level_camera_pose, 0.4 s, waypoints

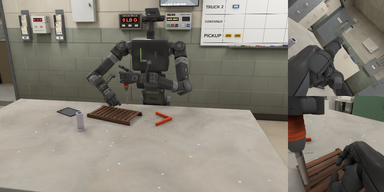R -153 542 1469, 60 80 -3, 18 -18 -97, 6, tips 17 32 106, 18 62 108, 6 43 74, -10 40 66, -21 39 60. L -165 348 1555, -83 -9 55, 55 8 83, 0, tips 68 -94 80, 21 -39 70, 5 -32 60, -11 -31 60, -28 -41 71. Base. Camera 618, 0 31 95, 100 1 0
R462635617560580497518482403006t500500500i500500500m500500500r500500500l500500500 L459587639417491555555508583000t500500500i500500500m500500500r500500500l500500500 B500500500

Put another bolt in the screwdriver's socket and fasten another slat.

R460641618557582495522480405006i499500500m500500499 L458593640418492556556510583000t497499500i500498495m500496497r500497497l500499498
